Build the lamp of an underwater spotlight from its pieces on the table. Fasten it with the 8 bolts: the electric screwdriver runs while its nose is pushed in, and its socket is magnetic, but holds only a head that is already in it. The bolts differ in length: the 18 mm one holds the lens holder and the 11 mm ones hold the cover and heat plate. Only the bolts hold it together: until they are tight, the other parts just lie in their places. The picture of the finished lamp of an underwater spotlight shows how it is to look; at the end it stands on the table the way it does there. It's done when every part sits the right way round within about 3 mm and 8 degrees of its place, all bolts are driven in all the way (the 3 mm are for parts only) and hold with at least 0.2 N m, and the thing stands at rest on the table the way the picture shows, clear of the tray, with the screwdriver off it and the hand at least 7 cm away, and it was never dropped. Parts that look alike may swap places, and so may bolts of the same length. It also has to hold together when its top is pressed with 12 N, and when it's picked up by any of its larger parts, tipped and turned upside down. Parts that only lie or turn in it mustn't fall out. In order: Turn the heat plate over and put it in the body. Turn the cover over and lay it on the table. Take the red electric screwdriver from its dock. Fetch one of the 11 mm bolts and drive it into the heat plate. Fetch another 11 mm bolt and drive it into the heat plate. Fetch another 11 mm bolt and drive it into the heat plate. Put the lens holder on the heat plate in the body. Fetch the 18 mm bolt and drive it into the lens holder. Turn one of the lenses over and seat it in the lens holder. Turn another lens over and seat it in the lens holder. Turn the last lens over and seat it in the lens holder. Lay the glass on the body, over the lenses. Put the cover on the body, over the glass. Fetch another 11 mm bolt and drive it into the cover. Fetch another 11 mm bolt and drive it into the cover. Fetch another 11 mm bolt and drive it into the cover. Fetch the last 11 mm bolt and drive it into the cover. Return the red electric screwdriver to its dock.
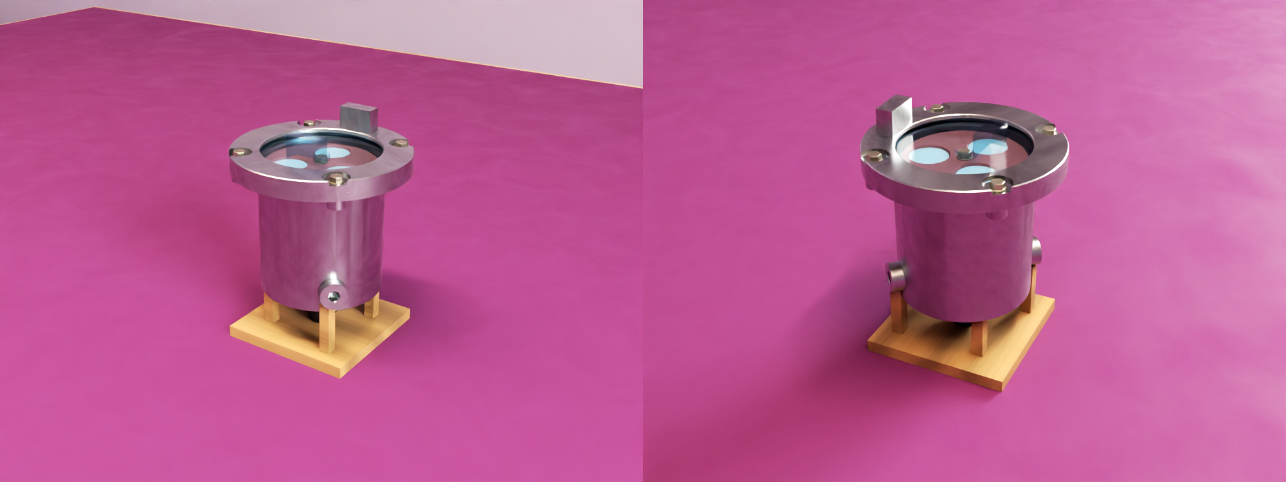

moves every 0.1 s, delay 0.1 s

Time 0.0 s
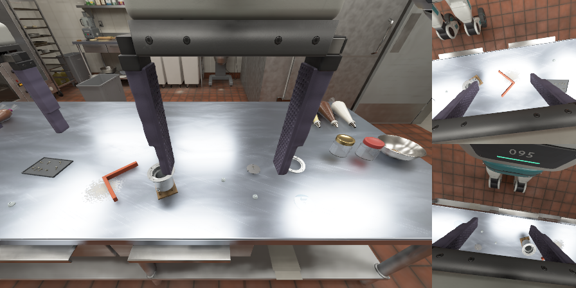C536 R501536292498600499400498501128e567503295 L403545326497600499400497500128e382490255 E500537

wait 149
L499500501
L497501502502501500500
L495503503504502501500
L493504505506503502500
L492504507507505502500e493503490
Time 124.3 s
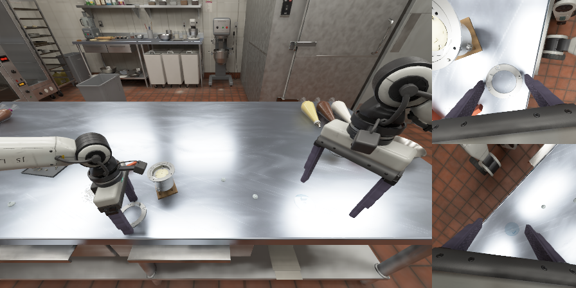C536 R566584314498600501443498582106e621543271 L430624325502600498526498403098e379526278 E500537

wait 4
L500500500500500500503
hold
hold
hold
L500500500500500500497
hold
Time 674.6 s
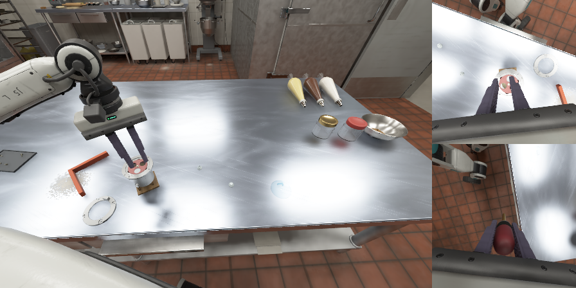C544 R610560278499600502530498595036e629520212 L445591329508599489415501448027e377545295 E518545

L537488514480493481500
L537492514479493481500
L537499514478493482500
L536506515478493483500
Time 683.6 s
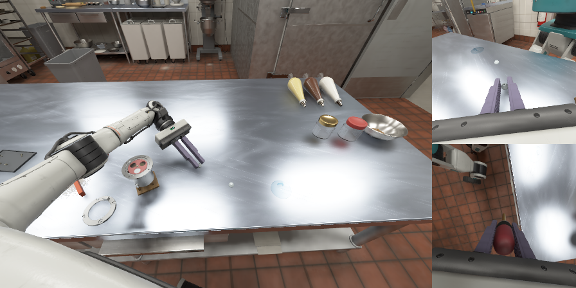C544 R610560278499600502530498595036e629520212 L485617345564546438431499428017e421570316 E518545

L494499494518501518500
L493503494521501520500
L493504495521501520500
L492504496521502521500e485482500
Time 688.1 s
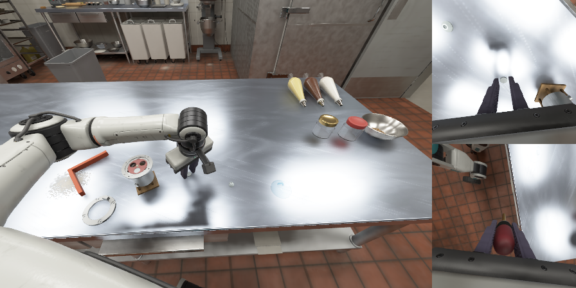C544 R610560278499600502530498595036e629520212 L474620340480596518427498431024e411558317 E518545

L500498500
hold
hold
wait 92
L500495500e500494502
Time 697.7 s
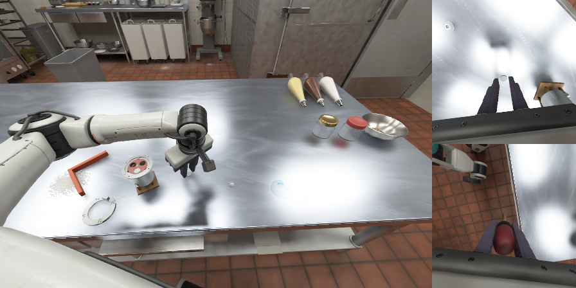C544 R610560278499600502530498595036e629520212 L474619339480596518427498431024e411557317 E518545

L499489500500500500503e499486504
L500485500499501499500
L501485500497503498500
L501491500493505495500
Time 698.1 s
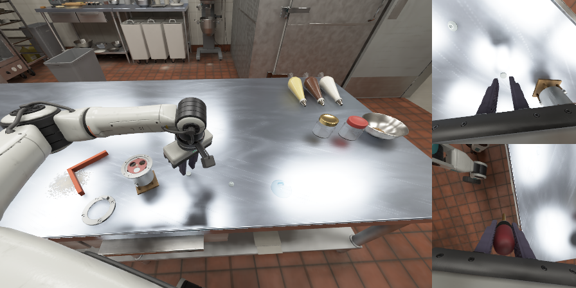C544 R610559278499600502530498595036e629520212 L474614339481597518427498432027e410552319 E518545

L501498500489508492500
L501501499489509491500
L501501499490508491500
L501505500493506494500
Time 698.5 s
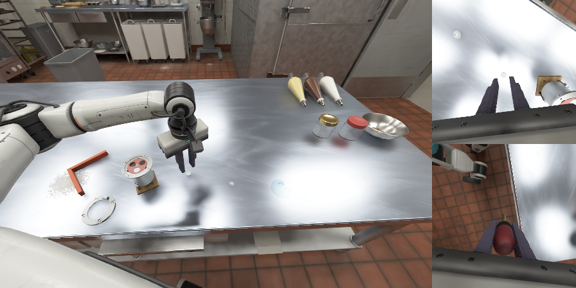C544 R610559278499600502530498595036e629520212 L474612339492600506419497441027e405551316 E518545

L500512500496503497500
L500514500
L500511500
L500507499
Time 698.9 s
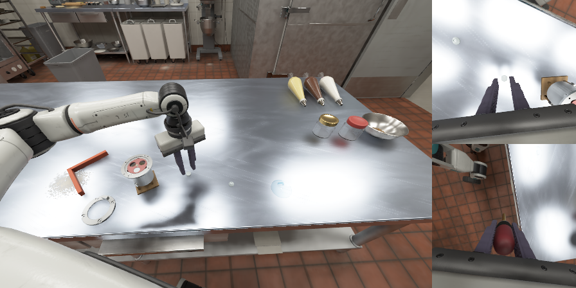C544 R610559278499600502530498595036e629520212 L474616339498600498416498446027e402553315 E518545

hold
hold
hold
hold
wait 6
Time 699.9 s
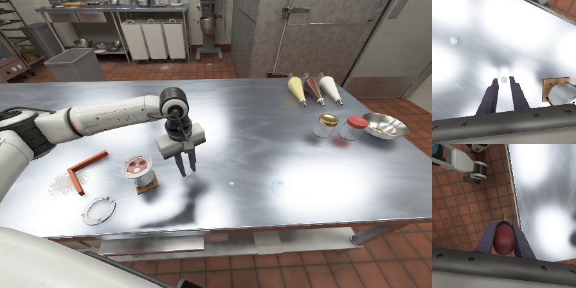C544 R610559278499600502530498595036e629520212 L474618339498600499416498446027e402554315 E518545

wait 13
L500503500
L499507499
L499508499
L500506500
L500504500
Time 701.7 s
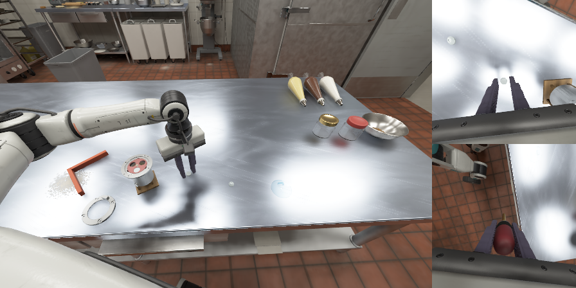C544 R610559278499600502530498595036e629520212 L474620339498600499416498446027e402554314 E518545

L500502499499501500500
hold
L500500500500500500500
L500499500500500500497
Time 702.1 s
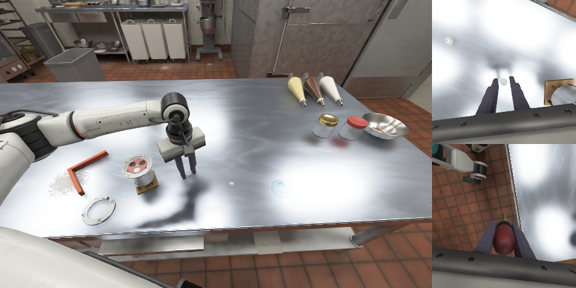C544 R610559278499600502530498595036e629520212 L474622339498600498416497446027e402555314 E518545

L500499500500500500508
hold
L500500500500500500497
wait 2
L500500500500500500508
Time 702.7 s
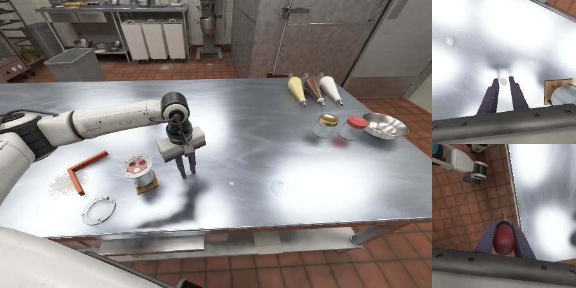C544 R610559278499600502530498595036e629520212 L474621339498600498416497446025e402555314 E518545

hold
L500500500500500500497
hold
hold
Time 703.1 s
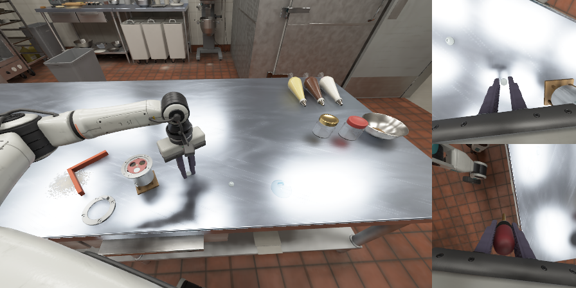C544 R610559278499600502530498595036e629520212 L474621339498600498416497446023e402555314 E518545

L500500500500500500497
hold
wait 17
L500497500
L500489501
